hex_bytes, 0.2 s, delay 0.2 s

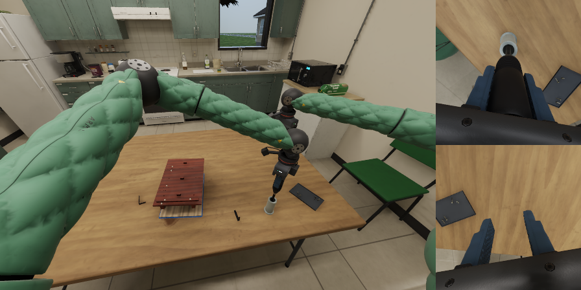R 330 450 672, 0 100 0, -49 0 87, 40. L 255 507 420, 0 100 0, 65 0 76, 36. Base. Camera 1490, 0 60 80, 100 0 0

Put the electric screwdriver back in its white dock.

800800800800800800A3A7FF803900800800800FFF800800800
